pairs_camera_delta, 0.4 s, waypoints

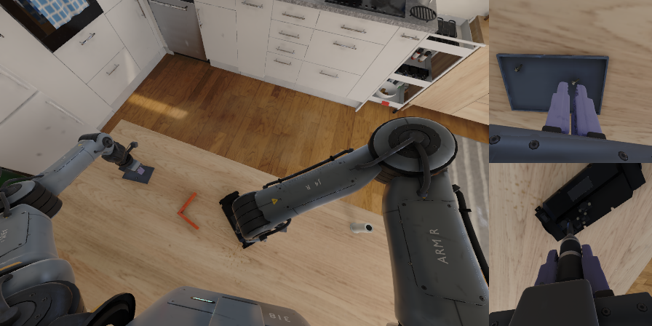R 24 233 603, 0 40 92, -9 -91 39, 30. L -558 41 868, -7 40 91, 92 38 -9, 10. Base. Head 10 68. Camera 860, 0 -38 -93

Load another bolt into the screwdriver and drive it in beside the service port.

R: position x=+0 y=+0 z=-1 grip=-29 | L: position x=+4 y=-2 z=+2 rotation rx=+2.3 ry=-8.5 rz=-28.1 | base forward=+0 left=+0 turn_left=+0.0 | head pan=+0.2 tilt=+0.0
